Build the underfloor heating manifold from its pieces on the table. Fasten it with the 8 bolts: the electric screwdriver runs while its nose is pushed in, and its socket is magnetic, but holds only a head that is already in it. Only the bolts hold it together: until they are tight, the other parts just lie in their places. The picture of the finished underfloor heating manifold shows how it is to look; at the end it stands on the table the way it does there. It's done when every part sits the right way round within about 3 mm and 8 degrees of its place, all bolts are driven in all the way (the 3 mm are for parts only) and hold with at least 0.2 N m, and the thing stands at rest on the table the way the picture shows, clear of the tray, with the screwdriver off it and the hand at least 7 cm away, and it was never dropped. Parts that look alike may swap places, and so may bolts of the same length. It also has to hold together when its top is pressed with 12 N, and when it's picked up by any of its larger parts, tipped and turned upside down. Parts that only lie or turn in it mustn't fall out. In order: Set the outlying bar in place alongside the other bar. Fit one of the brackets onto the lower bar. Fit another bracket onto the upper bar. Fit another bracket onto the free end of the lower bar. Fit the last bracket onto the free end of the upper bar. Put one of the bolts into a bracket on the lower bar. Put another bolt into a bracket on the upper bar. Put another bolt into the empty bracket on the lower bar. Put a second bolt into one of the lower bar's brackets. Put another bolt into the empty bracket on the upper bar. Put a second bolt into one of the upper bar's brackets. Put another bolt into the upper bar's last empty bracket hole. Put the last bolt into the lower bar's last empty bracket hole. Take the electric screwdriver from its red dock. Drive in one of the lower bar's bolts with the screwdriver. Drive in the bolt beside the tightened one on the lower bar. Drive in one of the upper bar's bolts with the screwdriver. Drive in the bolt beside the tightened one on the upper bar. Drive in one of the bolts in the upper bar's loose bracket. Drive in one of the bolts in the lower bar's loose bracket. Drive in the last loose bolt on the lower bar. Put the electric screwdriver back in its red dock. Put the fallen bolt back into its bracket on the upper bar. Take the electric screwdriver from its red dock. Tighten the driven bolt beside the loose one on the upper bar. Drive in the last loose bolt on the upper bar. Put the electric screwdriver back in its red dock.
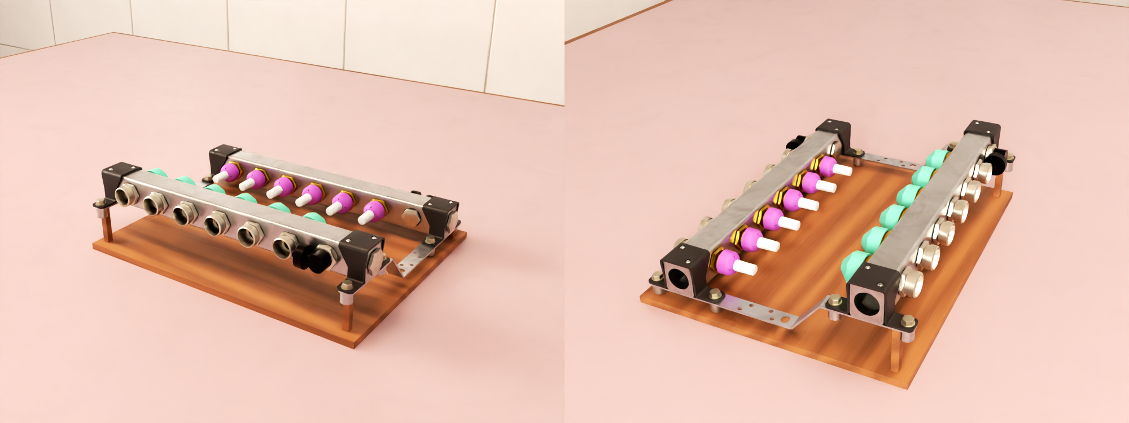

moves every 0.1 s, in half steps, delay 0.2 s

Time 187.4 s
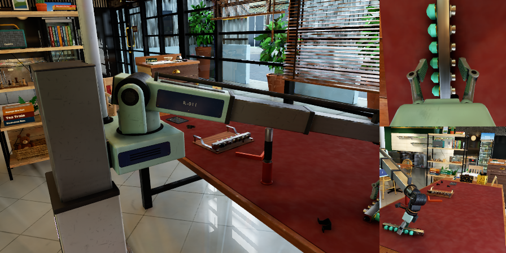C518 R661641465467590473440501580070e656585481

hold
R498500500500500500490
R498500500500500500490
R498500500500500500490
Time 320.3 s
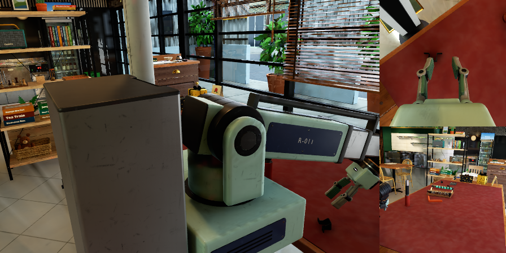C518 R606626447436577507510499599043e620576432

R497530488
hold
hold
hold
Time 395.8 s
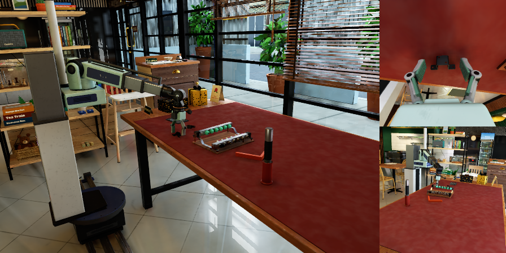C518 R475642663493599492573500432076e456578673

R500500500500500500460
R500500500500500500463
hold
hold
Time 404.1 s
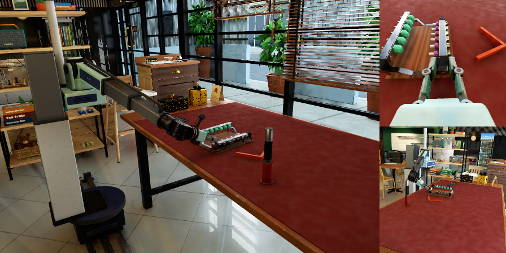C518 R524628597573542554559500419027e464597583

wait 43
R500502498
R500504498
R500506498
R500510500
R500514500
R500518500
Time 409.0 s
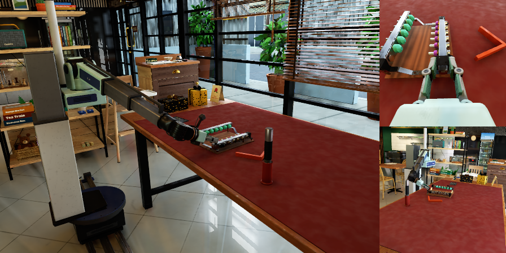C518 R524629597573542554559500419027e465598582

R500522500
R500522500
R500522500
R500520500
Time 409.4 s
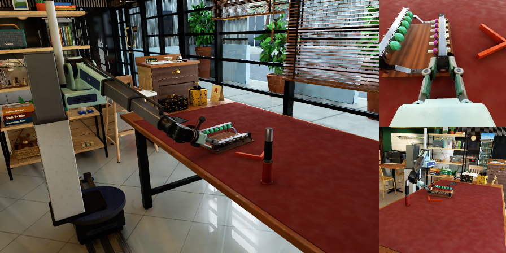C518 R524632597573542554559500419027e465600582

R500516500
R500512500
hold
R500506500
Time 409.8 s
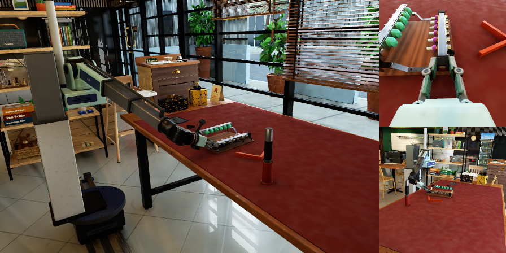C518 R524635597573542554559500419027e465603582

hold
R500504500
R500504500
hold
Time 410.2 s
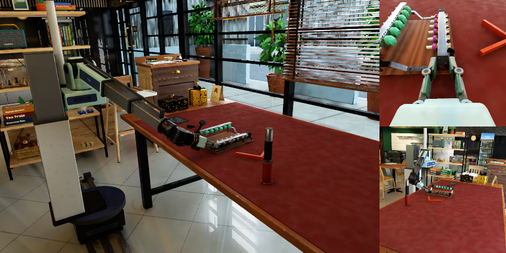C518 R524636597573542554559500419027e465604582

R500504500
hold
R500502500
hold
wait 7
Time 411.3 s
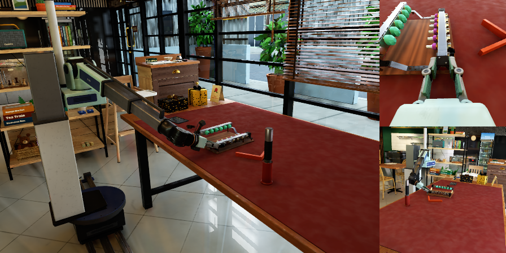C518 R524636597573542554559500419027e465604582

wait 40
R500502500500500500514
R500502500500500500510
hold
hold
hold
hold
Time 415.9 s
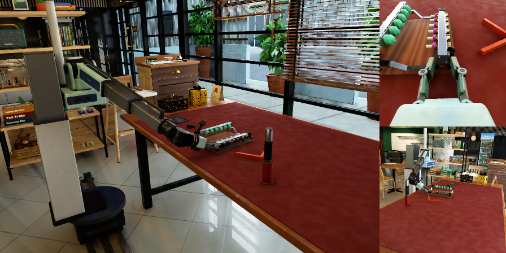C518 R524637597573542554559500419037e465604582

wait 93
R498496498
R492484493
R485470489
R475452484
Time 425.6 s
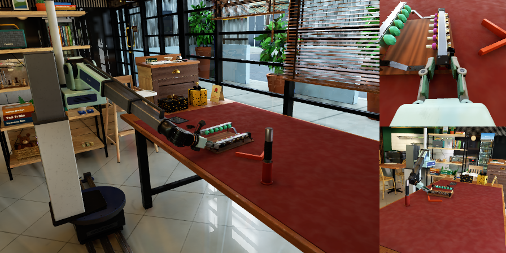C518 R523636596573542554559500419037e464604582

R469440486500500500505
R464430499498498502500
R460426523496496502500
R460434559494492504500
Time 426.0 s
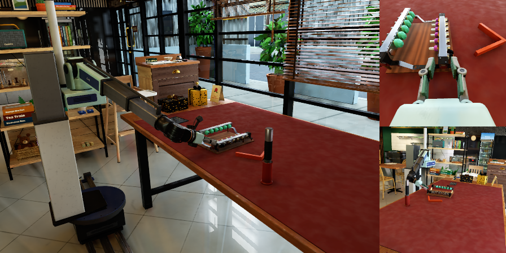C518 R520629595573542554559500419037e462599581

R461446594492490505500
R464460620489486509500
R462470636487482509500
R464480644487480511500
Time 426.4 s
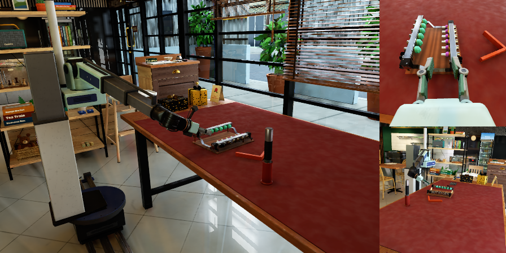C518 R514619604570546555562498422042e457587587

R466486646487478509500
R466490648487478509500
R466492648489478509500
R466496648489478509500
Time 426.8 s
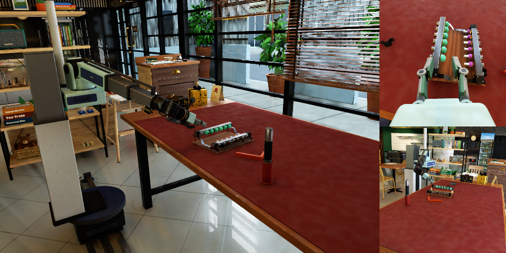C518 R508615626561553558570497429042e454580606

R466500648489478509500
R468502648489478509500
R468504648491476509500
R468508646491476509500
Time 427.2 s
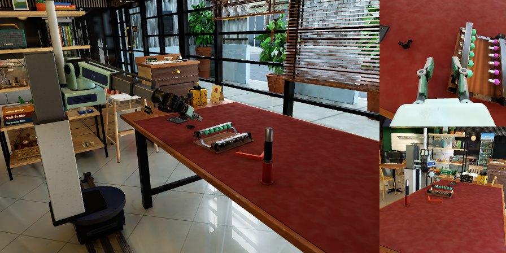C518 R503615650551560561578496438042e453575625

R468514644493476510500
R468522644493476508500
R468532640495476508500
R471548628496478506500
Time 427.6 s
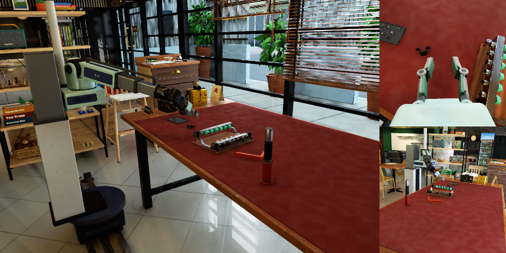C518 R498616673540565564586498448042e453573644

R474560608498482506500
R482568579498488504500
R488568551
R494560526500496502500
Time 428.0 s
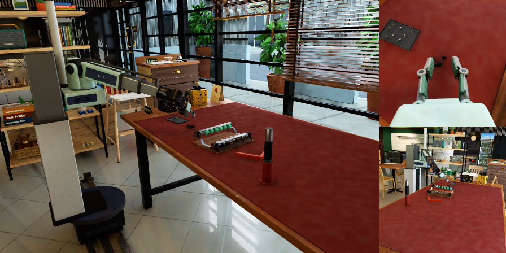C518 R494624693531568567591500458042e453577661

R497548512
R500530504
hold
hold
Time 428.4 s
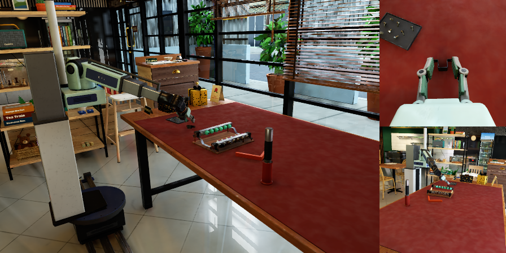C518 R493633697528568567592500461042e454585666

hold
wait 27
R500504500
R500512502
R500520502
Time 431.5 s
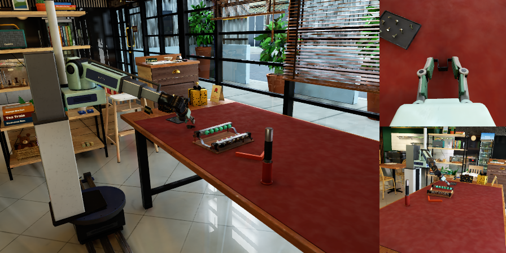C518 R493634698528569567592501461042e454587666

R500526502500498500500
R500528500
R500526500
R500520500
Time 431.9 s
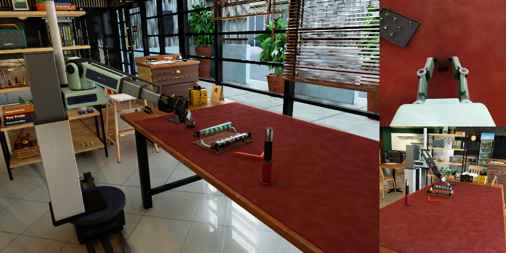C518 R492637698528568567592501461042e454589666

R500514500
R500508500
hold
hold
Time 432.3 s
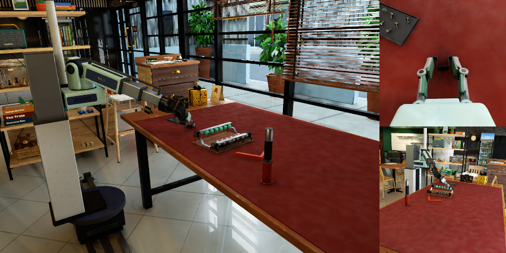C518 R492641698528568567592501462042e455593666

R500500500498500500460
R500500500500500500460
R500500500500500500460
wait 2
R500500500500500500461
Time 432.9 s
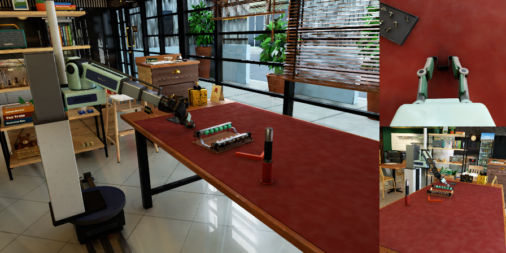C518 R492641698528569567592500462042e455593666

hold
hold
hold
hold
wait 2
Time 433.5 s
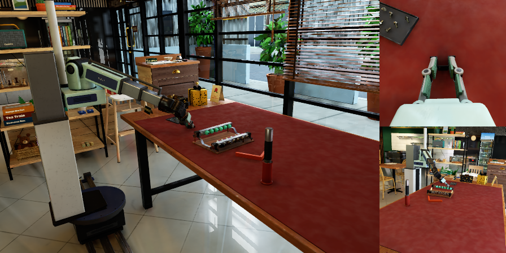C518 R492641698528569567592500462027e455593666

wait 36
R500496500
R500484500
R502468498
R506450494498502502500
R519440489494502506500
R535436480487504515500
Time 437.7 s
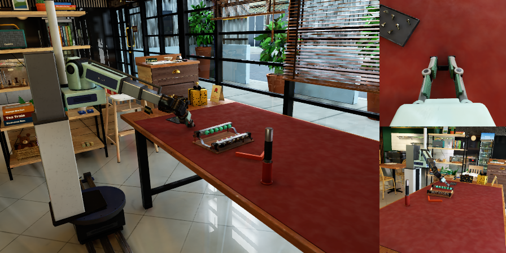C518 R493638698528569567592500462027e455591666

R554438474478508525500
R566446469472510530500
R571454465470512532500
R575460465468514534500
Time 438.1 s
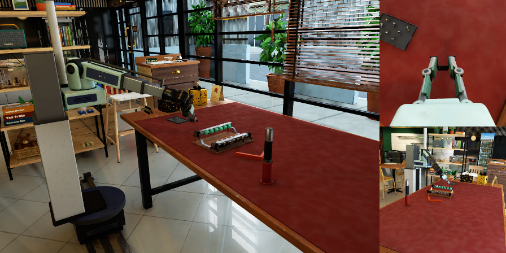C518 R498628695523576561591505459027e460580666

R575464465466514534500
R577468465464514534500
R577470463464514532500
R577474463464516532500
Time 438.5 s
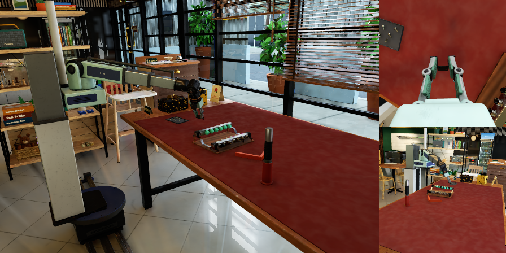C518 R510622689512589545586513451027e477568668

R577476461464516530500
R577478463462516529500
R579478461462516529500
R579482461460516527500
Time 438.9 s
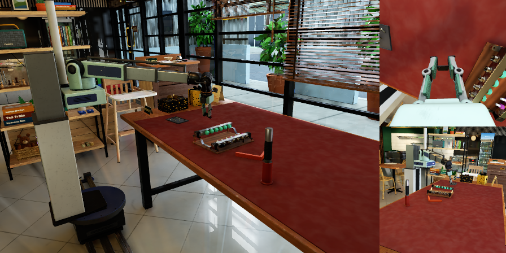C518 R522617683499596526579517441027e496561672

R579484461460516527500
R579486461458516525500
R577490459458516525500
R577494461458516523500
